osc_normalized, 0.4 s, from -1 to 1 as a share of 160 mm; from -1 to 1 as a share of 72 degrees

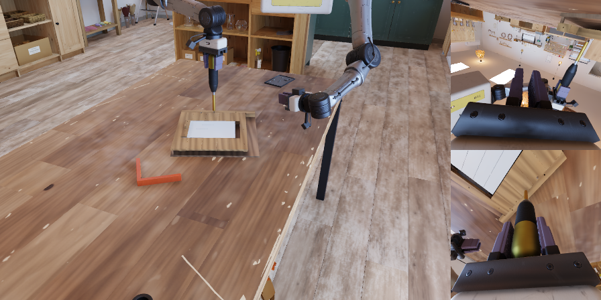R 422 -308 227, 1 0 -100, -52 -85 -1, 36. L 418 -35 106, -70 -70 -16, 71 -71 0, 13. Base. Camera 1742 -105 650, -85 -10 -51, -12 99 0

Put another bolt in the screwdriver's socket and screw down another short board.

[0.019, -0.007, -0.002, 0.000, 0.002, 0.000, 0.99, 0.000, 0.000, 0.000, 0.000, 0.000, 0.000, 0.73, 0.000, 0.000, 0.000]
